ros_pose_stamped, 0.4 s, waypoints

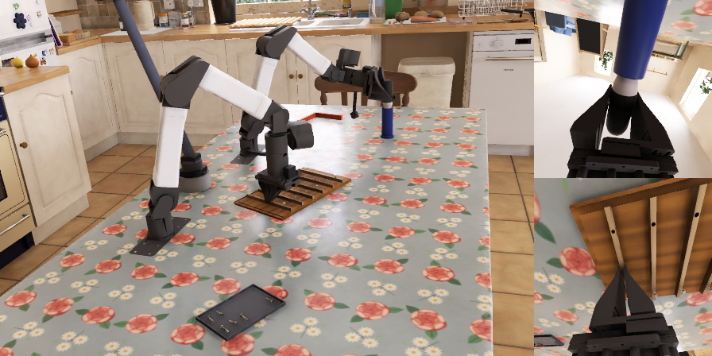R 271 -88 782, 0 0 -100, 38 93 0, 5. L 505 542 901, 97 -19 -17, 19 98 0, 36. Camera 767 -1321 1389, -34 86 -38, 94 34 -7
right_pose: {position: {x: 0.2707, y: -0.0879, z: 0.7818}, orientation: {x: -0.193, y: -0.981, z: 0.001, w: 0.002}}
right_gripper: {position: 0.0049}
left_pose: {position: {x: 0.5049, y: 0.5418, z: 0.9008}, orientation: {x: 0.072, y: 0.761, z: -0.062, w: 0.642}}
left_gripper: {position: 0.0362}

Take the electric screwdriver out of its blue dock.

right_pose: {position: {x: 0.2702, y: -0.0882, z: 0.7804}, orientation: {x: -0.197, y: -0.980, z: -0.001, w: 0.000}}
right_gripper: {position: 0.0199}
left_pose: {position: {x: 0.5042, y: 0.5416, z: 0.8999}, orientation: {x: 0.076, y: 0.761, z: -0.063, w: 0.642}}
left_gripper: {position: 0.0336}
